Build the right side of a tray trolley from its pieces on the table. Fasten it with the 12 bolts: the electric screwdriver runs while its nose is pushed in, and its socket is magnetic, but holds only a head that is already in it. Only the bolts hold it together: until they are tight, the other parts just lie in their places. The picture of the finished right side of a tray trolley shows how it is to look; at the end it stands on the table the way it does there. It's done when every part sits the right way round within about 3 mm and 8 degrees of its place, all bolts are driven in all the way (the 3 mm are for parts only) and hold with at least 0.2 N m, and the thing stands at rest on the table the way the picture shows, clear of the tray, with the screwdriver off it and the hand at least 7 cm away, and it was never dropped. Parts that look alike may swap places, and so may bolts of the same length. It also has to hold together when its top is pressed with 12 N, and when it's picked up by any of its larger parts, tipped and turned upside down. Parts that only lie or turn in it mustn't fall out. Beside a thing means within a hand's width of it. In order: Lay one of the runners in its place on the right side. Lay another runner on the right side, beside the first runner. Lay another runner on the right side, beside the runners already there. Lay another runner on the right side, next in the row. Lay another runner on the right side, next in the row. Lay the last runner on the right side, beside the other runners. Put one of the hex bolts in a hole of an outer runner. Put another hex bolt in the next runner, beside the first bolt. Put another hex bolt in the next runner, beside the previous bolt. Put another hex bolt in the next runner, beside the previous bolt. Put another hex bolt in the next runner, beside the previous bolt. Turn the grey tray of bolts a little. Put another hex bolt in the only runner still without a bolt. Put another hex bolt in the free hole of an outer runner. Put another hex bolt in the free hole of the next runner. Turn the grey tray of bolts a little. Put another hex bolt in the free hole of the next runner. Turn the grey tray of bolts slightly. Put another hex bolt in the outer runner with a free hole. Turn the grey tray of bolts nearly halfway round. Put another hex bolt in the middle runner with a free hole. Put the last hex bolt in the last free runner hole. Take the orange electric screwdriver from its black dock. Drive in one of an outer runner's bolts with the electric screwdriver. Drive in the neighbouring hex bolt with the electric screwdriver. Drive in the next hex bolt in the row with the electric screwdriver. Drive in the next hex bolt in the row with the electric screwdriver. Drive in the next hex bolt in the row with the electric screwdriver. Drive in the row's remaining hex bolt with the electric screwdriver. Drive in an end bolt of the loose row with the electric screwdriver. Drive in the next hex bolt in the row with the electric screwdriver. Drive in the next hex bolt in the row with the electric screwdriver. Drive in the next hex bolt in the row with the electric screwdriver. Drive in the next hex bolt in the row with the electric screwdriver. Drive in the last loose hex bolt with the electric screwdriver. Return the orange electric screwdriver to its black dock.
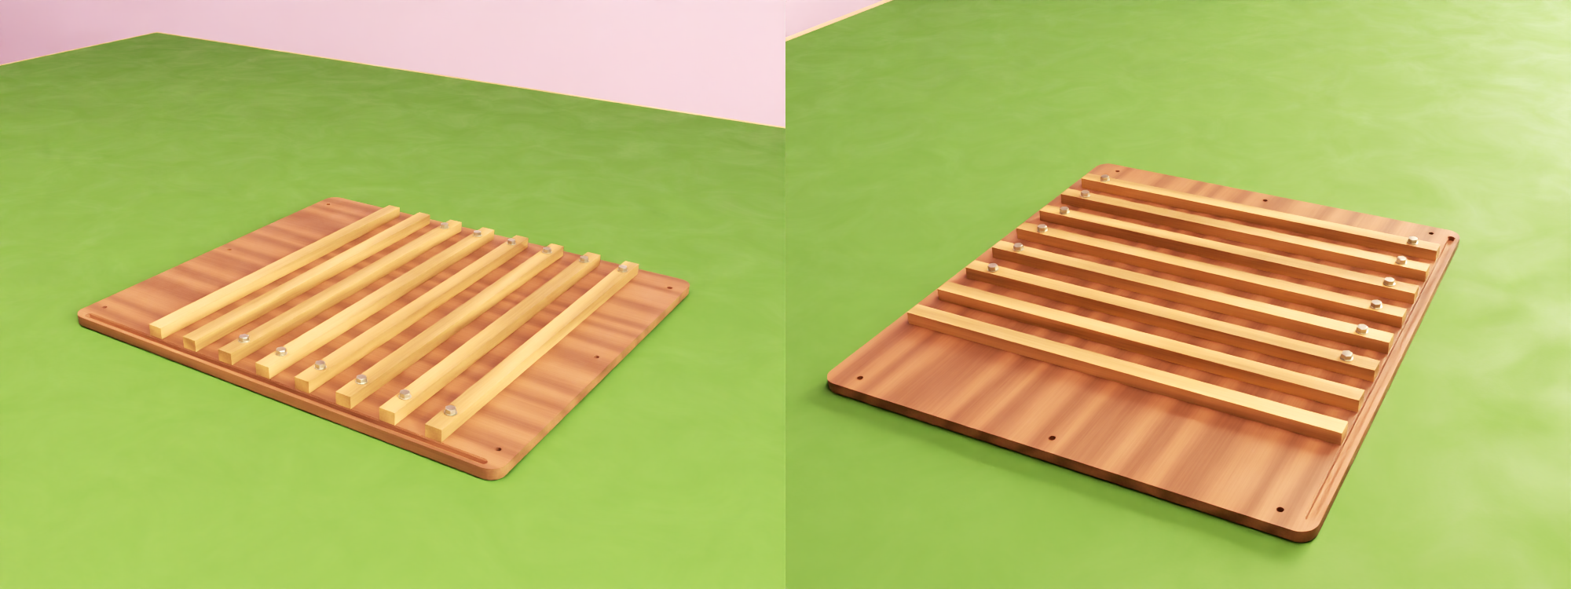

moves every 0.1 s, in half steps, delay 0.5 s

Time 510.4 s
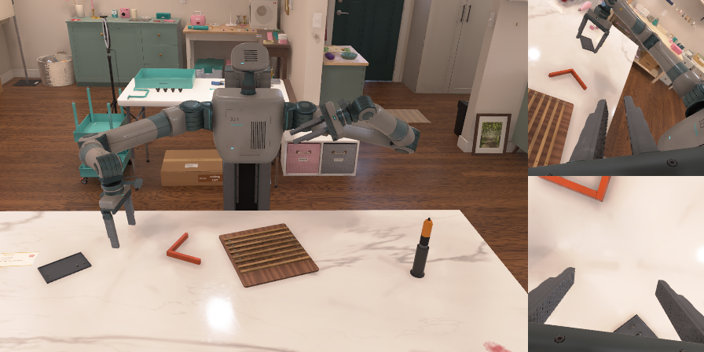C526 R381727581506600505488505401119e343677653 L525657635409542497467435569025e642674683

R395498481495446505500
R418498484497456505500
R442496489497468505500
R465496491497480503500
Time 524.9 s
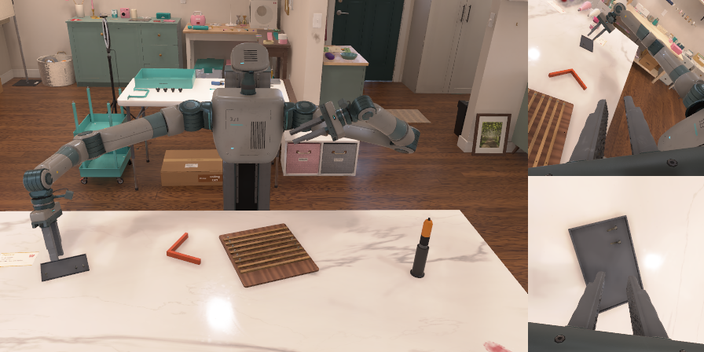C526 R329742568518595474497474404032e331682670 L525657635409542497467435569025e642674683

R474498502483542442500
R474502502487538441500
R476506503488534445500
R480510504489528453500
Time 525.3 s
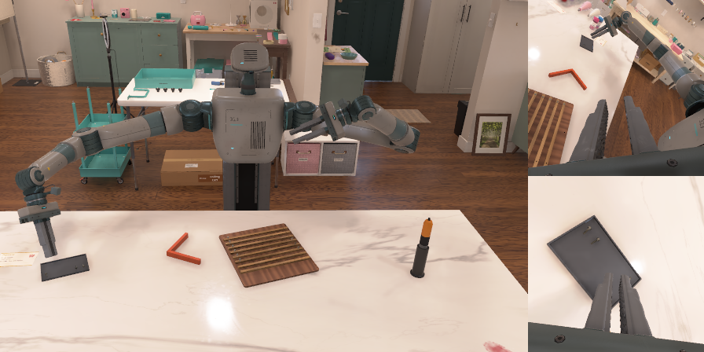C526 R325740568531583453458468415011e326683682 L525657635409542497467435569025e642674683

R483514506492520463500
R489518505494512475500
R496520501497506486500
R500518502499504494500
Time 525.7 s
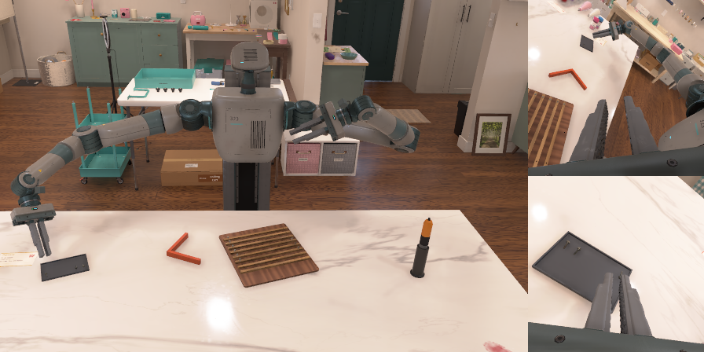C526 R320740568542564435427481434011e323686690 L525657635409542497467435569025e642674684

R502510502
hold
R502500502
hold
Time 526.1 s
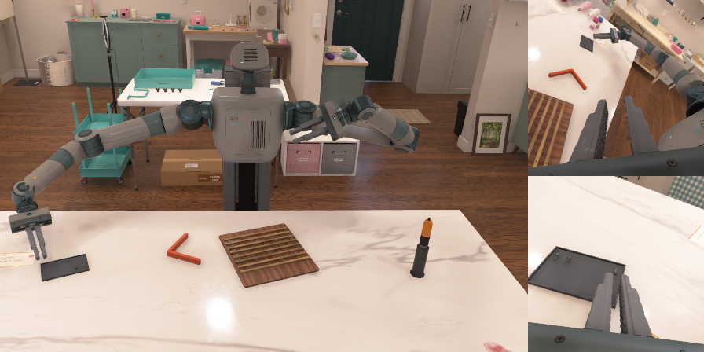C526 R316743568547549426416498446011e324691691 L525657635409542497467435569025e642674683

hold
hold
hold
hold
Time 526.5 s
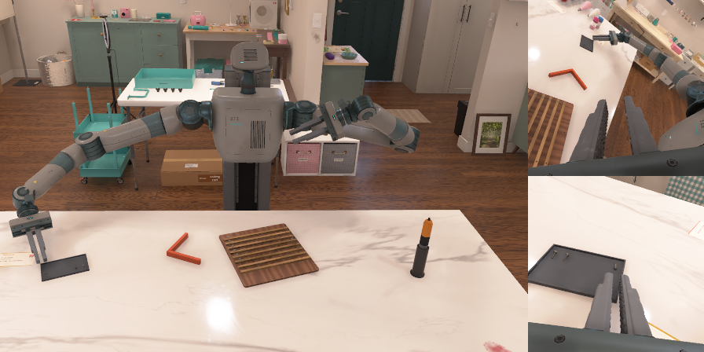C526 R316746568547547425415500447011e325693691 L525657635409542497467435569025e642674683

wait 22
R502496500
R508496492
R516498482
R526500470
R532502460500502500500
R533500456
R530502458498502500500
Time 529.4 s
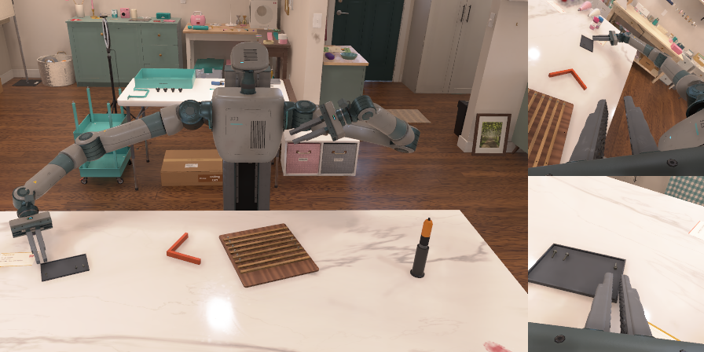C526 R316746568547547425415500447011e325693691 L525657635409542497467435569025e642674683

R518502471498504500500
R511506485500506500500
R505502497500508500500
R507500503500512500500
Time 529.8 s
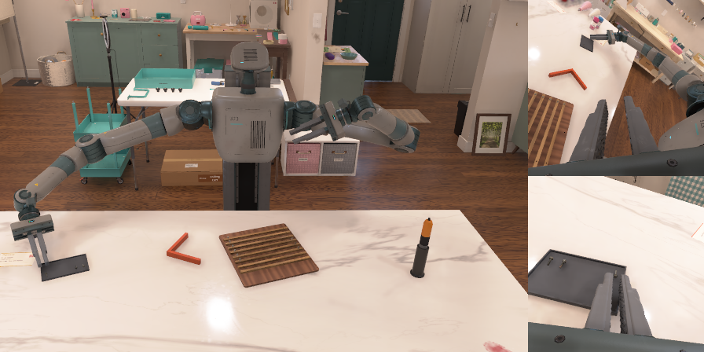C526 R320747563547547425415500447011e326695687 L525657635409542497467435569025e642674683

R505498505500514500500
R507496505500516500500
R507496505500516500500
R507496505498516500500
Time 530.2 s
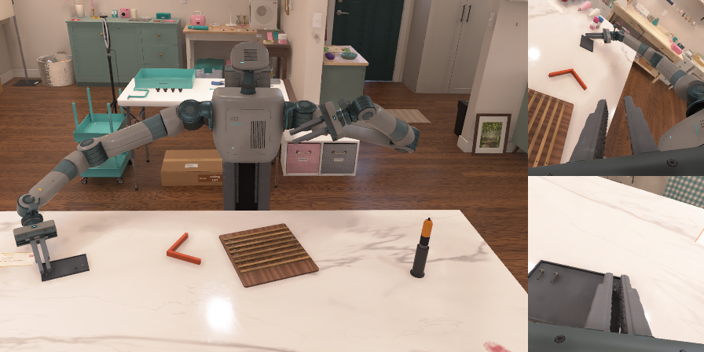C526 R324748557545547424414500449011e328697684 L525657635409542497467435569025e642674683

R505498505500516500500
R505498503500514500500
R504496501500510500500
R502498502
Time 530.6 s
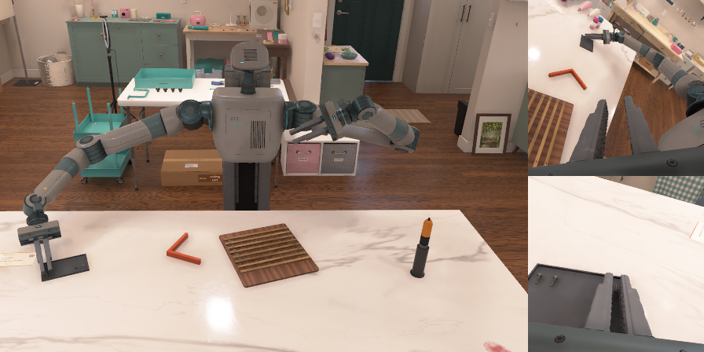C526 R324748557539547421410500456011e326695688 L525657635409542497467435569025e642674684

R498502502
R498506500
R498506498
R500504500
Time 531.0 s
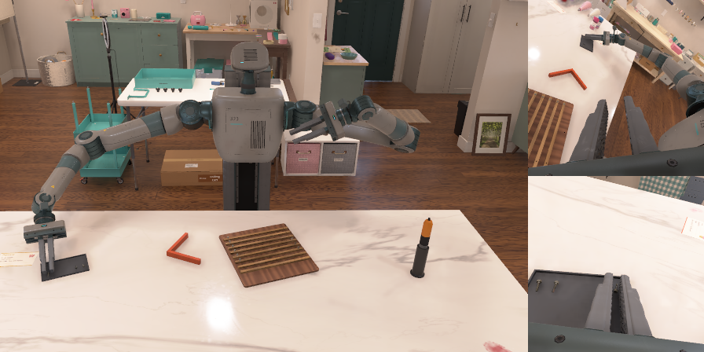C526 R325748557530547417406500466011e324692693 L525657635409542497467435569025e642674683

hold
R502500502
hold
R502500502500500500490
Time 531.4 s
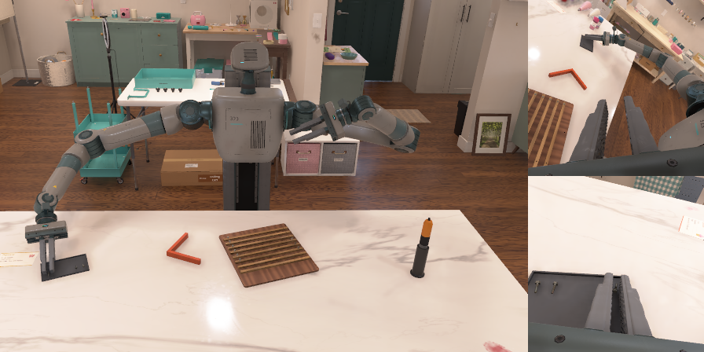C526 R325749557529547416405500468011e324692693 L525657635409542497467435569025e642674683

hold
hold
hold
hold
hold
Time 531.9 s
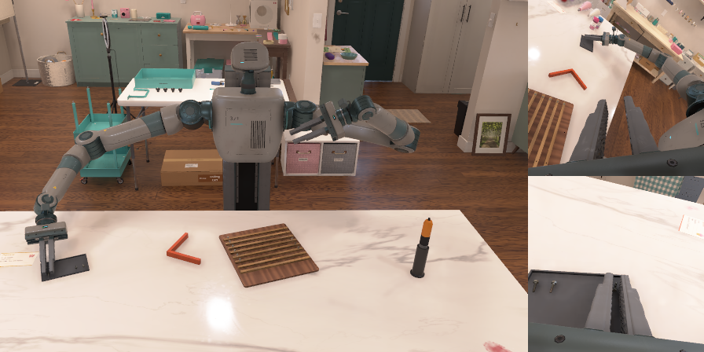C526 R325750557529547416405500468011e324693693 L525657635409542497467435569025e642674683

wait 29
R500498502 L502498498
R502492502 L501500485
R509484502501498504500 L501500467
R519472502500494510500 L502500444
R535462502498490519500 L503500423
R556452502498484527500 L504502401
R577450503496476538500 L503502395
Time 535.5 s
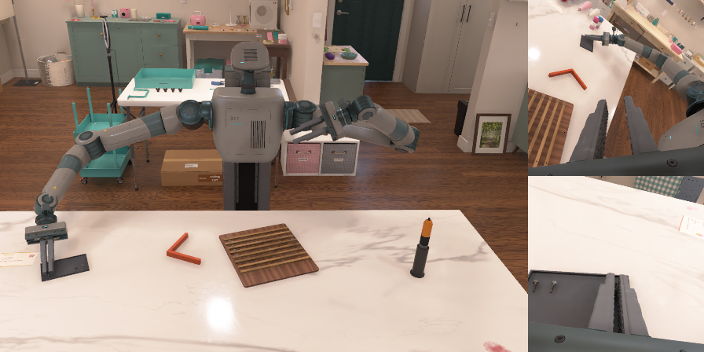C526 R325749557529547416405500468006e324693693 L525657635409542497467435569025e642674683

R594452505497470548500 L503502403
R608458506498466554500 L503500423
R617460508497462558500 L504498446
R619460510497460560500 L505496466
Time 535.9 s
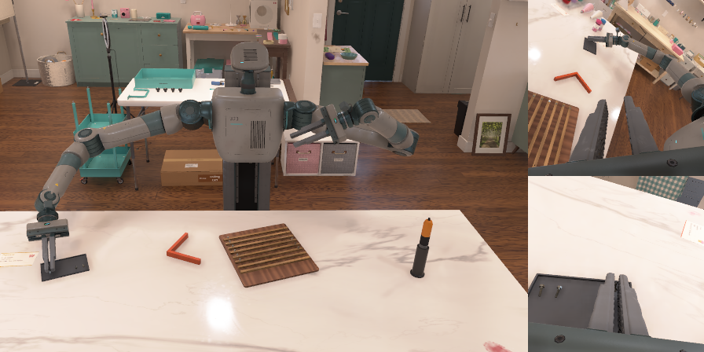C526 R328746557528548417407495465006e323689693 L525657626409542497468435569025e638675677

R620460514497456560500 L502496483
R620460516497456560500
R621466518499454558500e516498451
R621470520499452558500
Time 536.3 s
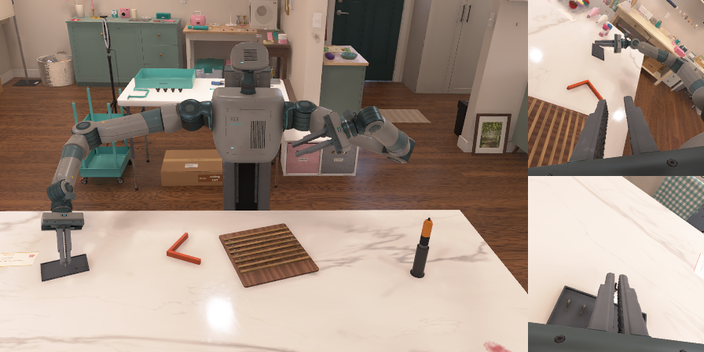C526 R344738557528555421419469450006e322682694 L526657608409542498468435569025e631676665

R622474522500450555500
R620476524500448555500
R621476526500448553500e534498423
R619478528502446553500
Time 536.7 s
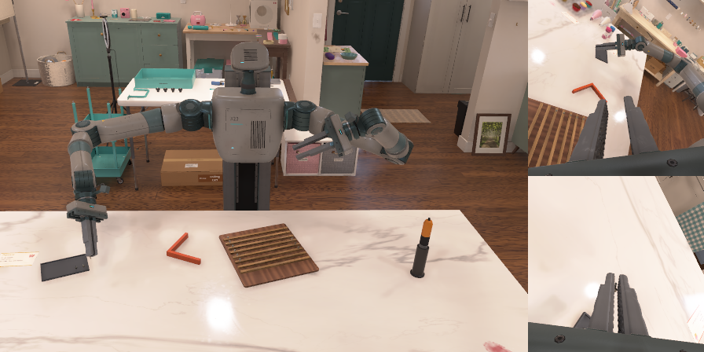C526 R365731559525563427451443434006e323680690 L526657603409542497467435569025e629676662

R618478531501446551500
R617482535503444549500
R615488537503442549500
R614490540504440546500
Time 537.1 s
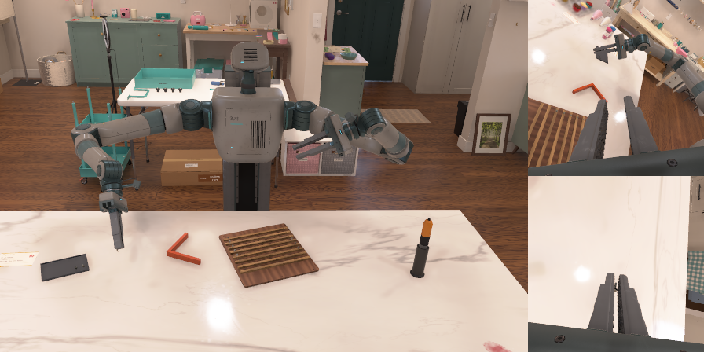C526 R388727563522571434496433426006e327680679 L526657603409542497467435569025e629676662

R614492542504440546500e568474411
R614492542506440544500
R615496544505438542500
R613502546507436539500
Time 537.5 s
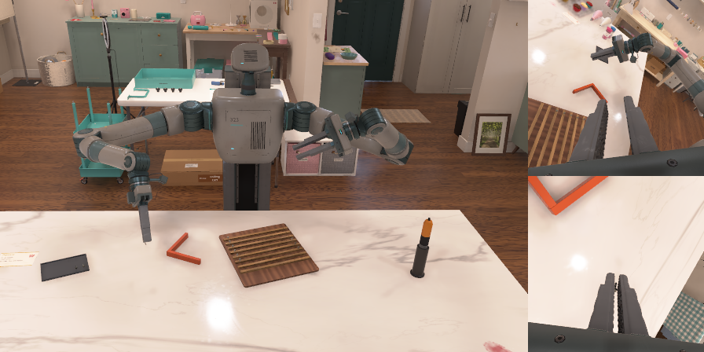C526 R409723568519579441542439433006e334679665 L526657603409542497467435569025e629676662

R612504550506436537500
R611504555506436537500
R610504559506434536500
R610508561508432533500e604470435
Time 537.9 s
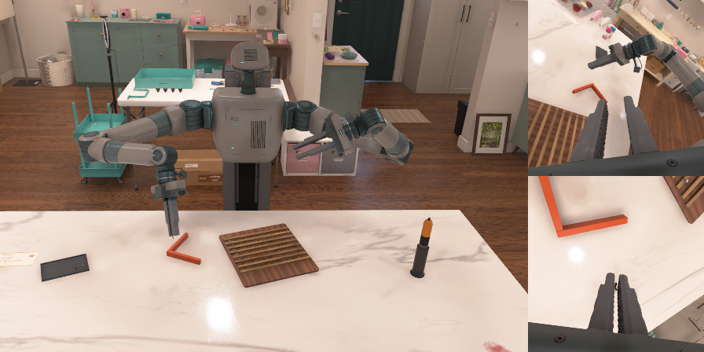C526 R430722575516585450580459455006e346675649 L526657603409542497467435569025e629676663

R606508560509432531500 Le497502497
R606512562511432528500
R605518564511432528500
R605516566512432526500
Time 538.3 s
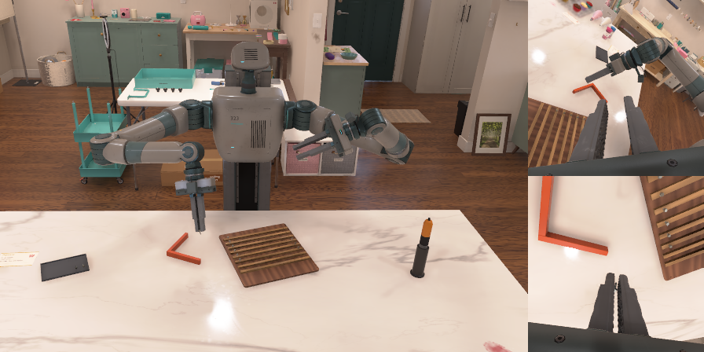C526 R451722584512590459598483491006e362670635 L526657603409542497467435569025e629676663

R602522571512430524500
R601526573513430522500
R597528574513430520500
R595530577514430517500
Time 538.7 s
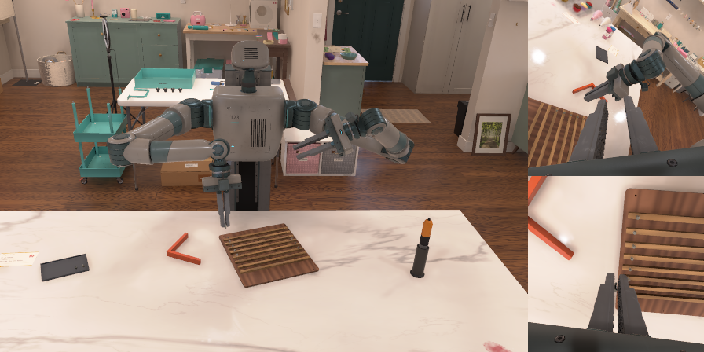C526 R471725595509595469594502533006e381666624 L526657603409542497467435569025e629676663

R594530579514430515500
R592530580513432513500
R582530574513438511500
R569532560512448508500
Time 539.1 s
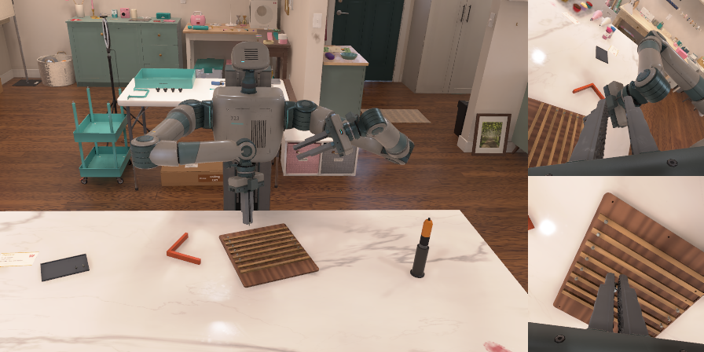C526 R490729608504598479570512571006e403664617 L527657603409542497467435569025e629676663

R553532545509460504500
R535532529505474503500
R520528516502486502500
R508524508
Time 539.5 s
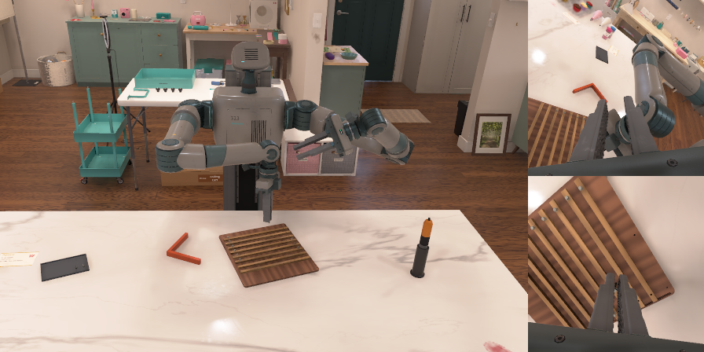C526 R508735622500599489531511595006e424666614 L526657603409542497467435569025e629676663

R501518504
R498510502
R498504500
hold
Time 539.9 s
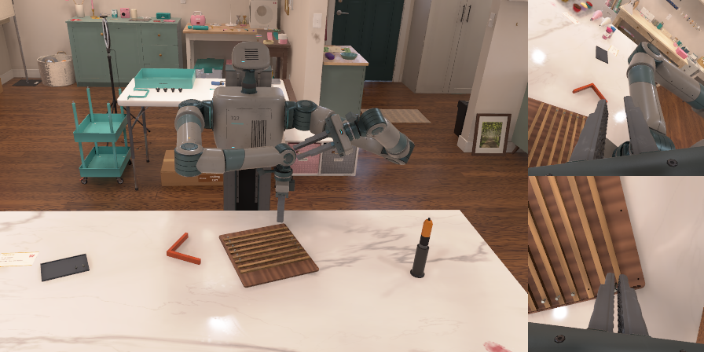C526 R519741631498600495503505600006e437670615 L526657603409542497467435569025e629676663

hold
hold
hold
hold
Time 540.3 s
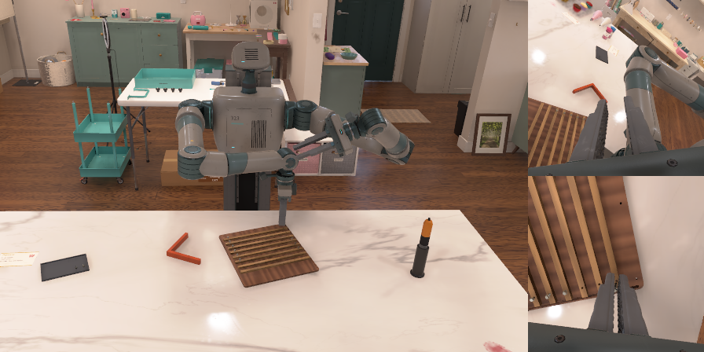C526 R520745632498600495501505600006e439673616 L526657603409542497467435569025e629676663

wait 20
R497500503
R497502503
R498504502
R498504502
hold
hold
R498500502
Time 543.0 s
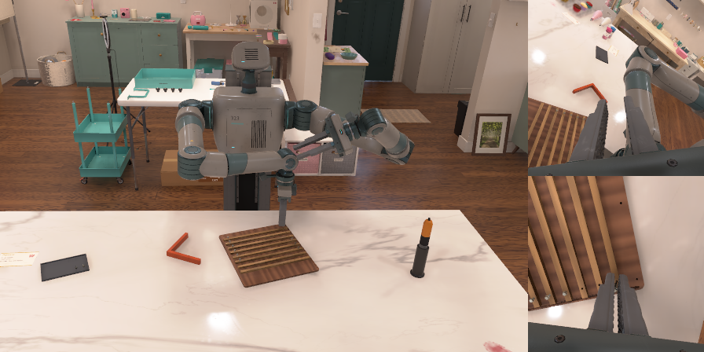C526 R520745632498600495501505600006e439673616 L526657603409542497467435569025e629676663

hold
hold
hold
hold
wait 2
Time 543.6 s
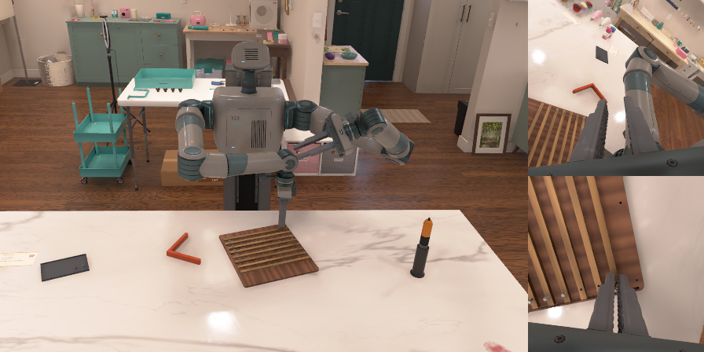C526 R520746632498600495501505600006e439673616 L526657603409542497467435569025e629676663

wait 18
R498500502
R498502502
hold
R498502500
R498502500
R498504502
R500502502
R500502502501500494500
R500502502500500482500
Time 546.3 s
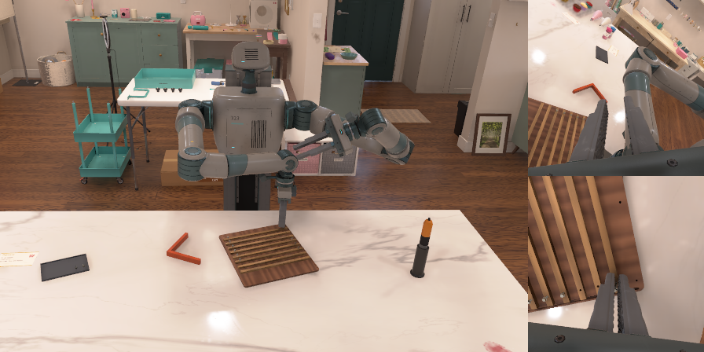C526 R520747632498600495501505600006e439674616 L526657603409542497467435569025e629676663

R498504500502500471500
R496506501502500465500
R496506501504500470500
R497504503502500481500
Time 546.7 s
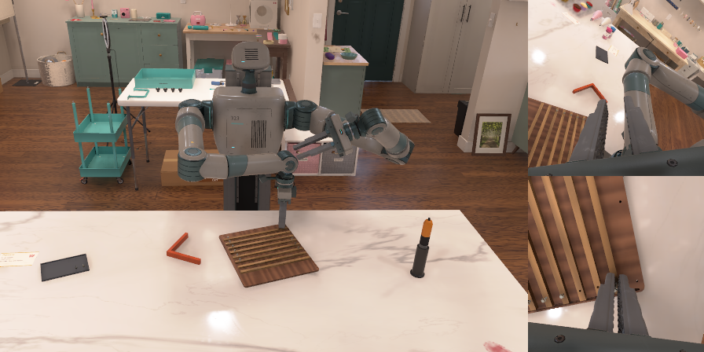C526 R520747632498600495501505600006e439674616 L526657603409542497467435569025e629676663

hold
hold
hold
hold
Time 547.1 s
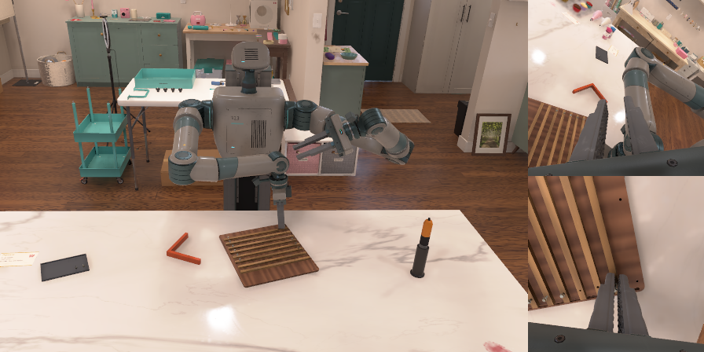C526 R520748632513599496502504600006e429678615 L526657603409542497467435569025e629676663

hold
hold
hold
hold
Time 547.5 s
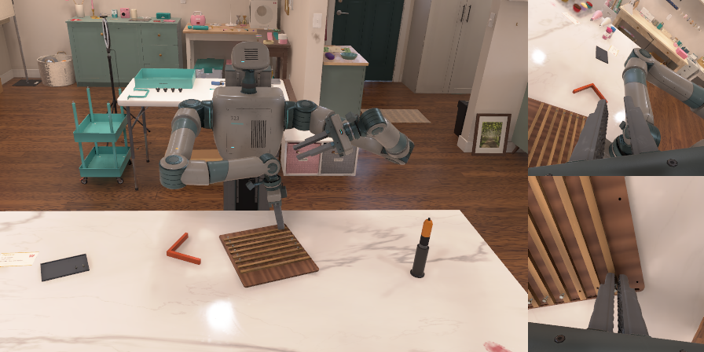C526 R520749632521598497502503600006e423681615 L527657603409542497467435569025e629676663

hold
hold
hold
hold
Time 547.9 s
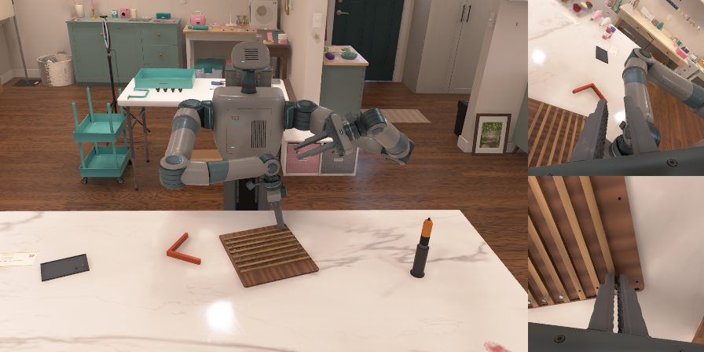C526 R520749632521598497502503600006e423682615 L526657603409542497467435569025e629676663

hold
hold
hold
hold
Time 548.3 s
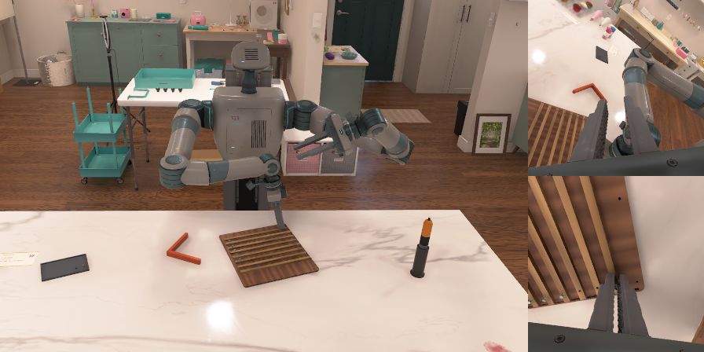C526 R520749632521598497502503600006e423682615 L526657603409542497467435569025e629676663

hold
hold
hold
hold
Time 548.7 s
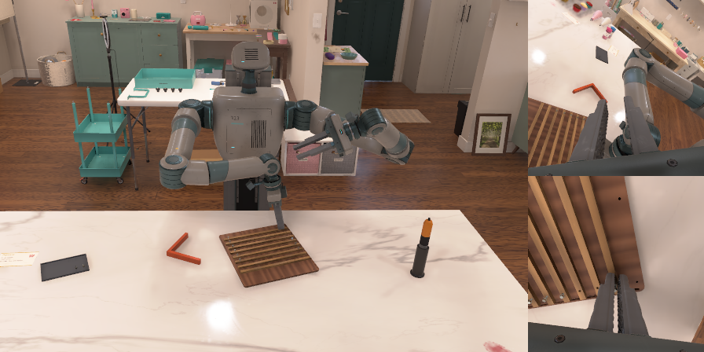C526 R520749632521598497502503600006e423682615 L526657603409542497467435569025e629676663

hold
hold
hold
hold
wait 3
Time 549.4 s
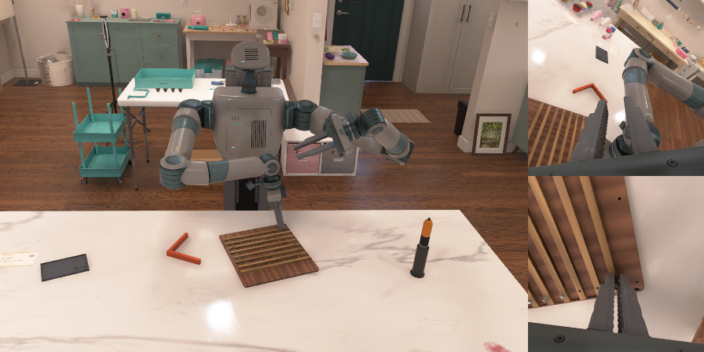C526 R520749632521598497502503600006e423682615 L526657603409542497467435569025e629676663

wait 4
R498498500500500500515
R498498500500500500507
hold
hold
hold
R498496502
R498492502
R496482501
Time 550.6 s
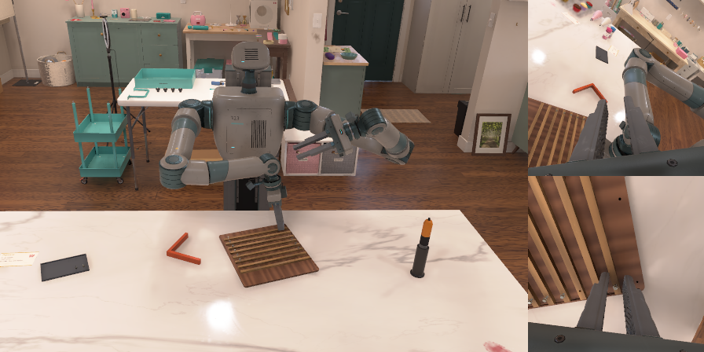C526 R520749632520598497502503600016e423681615 L526657603409542497467435569025e629676663

R493472497500502500500
R481464488500508502500
R466460475502516502540
R445462457504526501540
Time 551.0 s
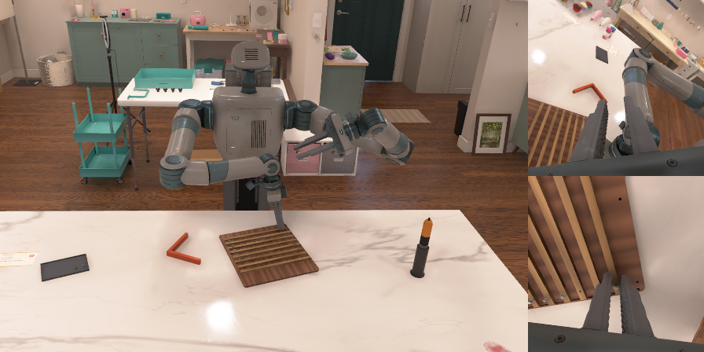C526 R520749632520598497502503600013e423681615 L526657603409542497467435569025e629676663

R426466443508534500540
R409472435509542502540
R398476431511546502540
R392478430509548502525
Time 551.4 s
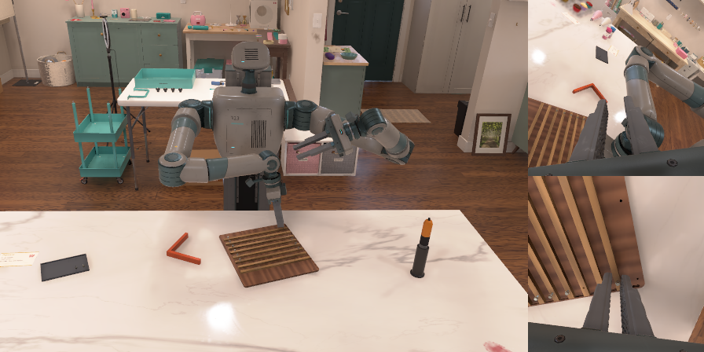C526 R519745631520598497504502600013e422679615 L526657603409542497467435569025e629676663

R389480429509550504500
R387482429509550504500
R388484431509550504500
R385484436509550504500
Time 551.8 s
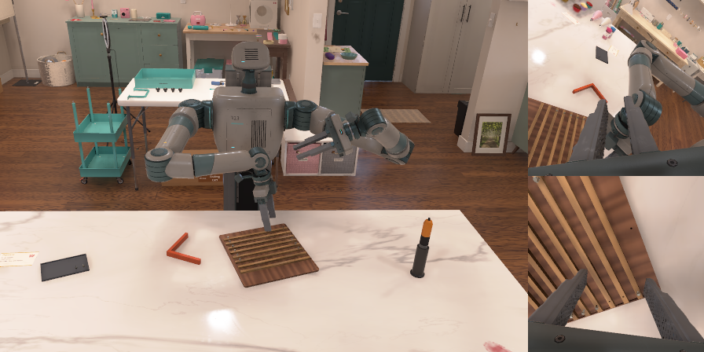C526 R507738621519598497523498597094e409675616 L526657603409542497467435569025e629676663

R385484438507552505500
R384484440507552503500
R382484443507552503500
R379484445507552505500
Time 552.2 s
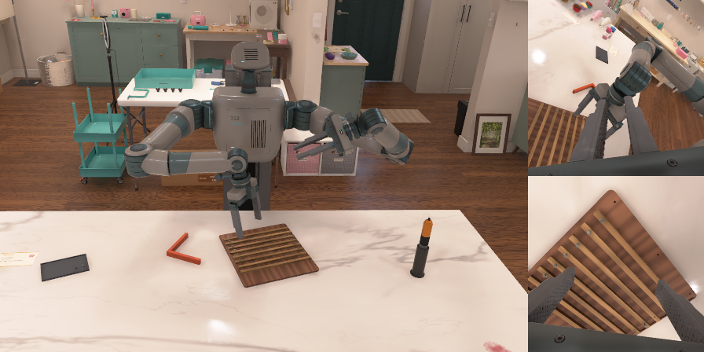C526 R487735608516599498552493585119e392673620 L526657603409542497467435569025e629676663

R380488449507552505500
R378490452507552505500e444486535
R375490455505552503500
R374490459505552503500
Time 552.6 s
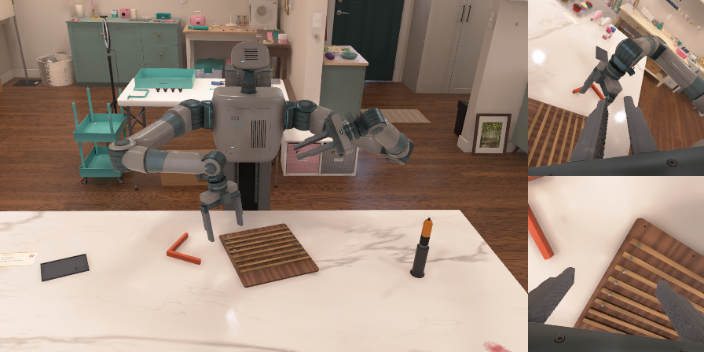C526 R467732596514599498577490563119e377671625 L526657603409542497467435569025e629676663

R373492463505552505500
R372492468505552505500
R372490470505552505500
R369490474503552505500
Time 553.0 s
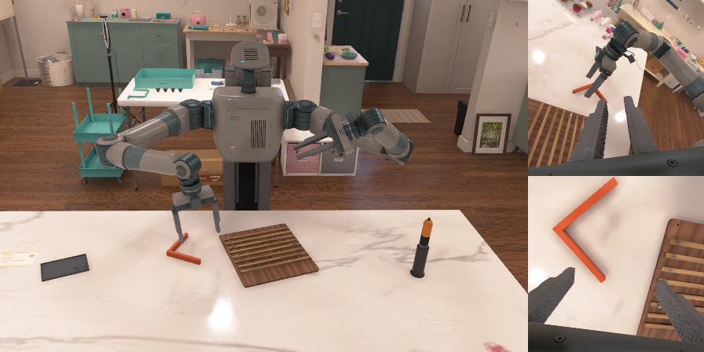C526 R445730586511599499593490534119e365669632 L526657603409542497467435569025e629676663

R368490477503552505500
R366494481503552503500
R367496483503552503500
R367498485503552505500
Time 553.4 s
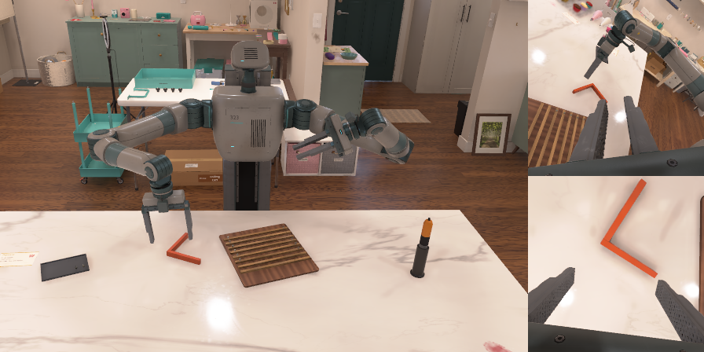C526 R422729578509600499600491502119e356668639 L526657603409542497467435569025e629675663

R368496489503552505500e481490523
R371494492501552506500 Le497504495
R370494495501552506500e484492520
R370498499501550506500 Le494512491
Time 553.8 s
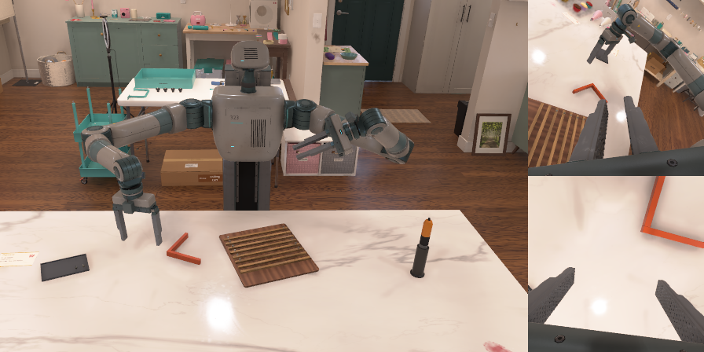C526 R398727573507600500595493469119e349667646 L526657603409542497467435569025e629675663

R370494499501548504500e490490510
R382498502501544504500
R398494501501540504500 L500496502
R421498504499530504500
